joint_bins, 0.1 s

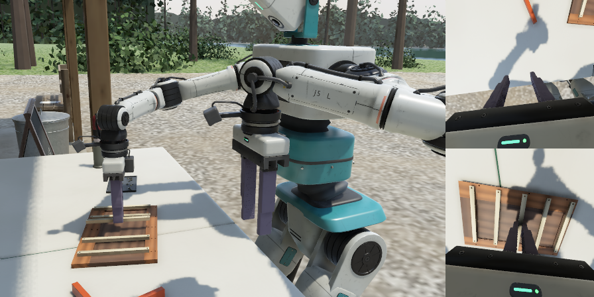R joints 76 14 -84 68 77 -87 -113, 536 -62 804, -1 0 -100, -22 -98 0, 10. L joints 77 78 -67 127 94 -100 49, 340 330 938, 0 0 -100, 0 -100 0, 56. Torso joints 329. Base. Camera 656 948 1257, -36 -90 -26, -93 37 2

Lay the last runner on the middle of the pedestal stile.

126 128 127 127 127 130 128 0 128 128 128 128 128 128 128 111 128 128 128 128
